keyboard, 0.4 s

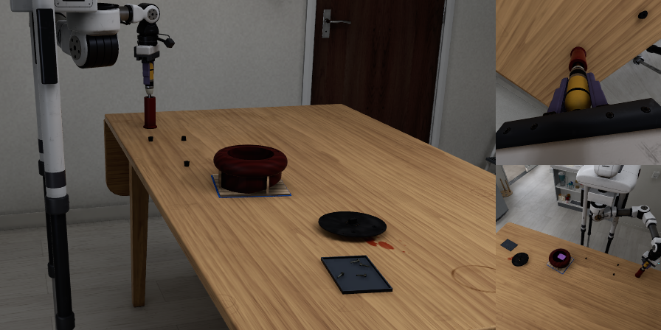R -326 421 2341, 0 100 0, -18 0 -98, 29. Base. Camera 1347, 1 29 96, 100 -3 0

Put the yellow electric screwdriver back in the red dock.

> d1 f9 w1 x12
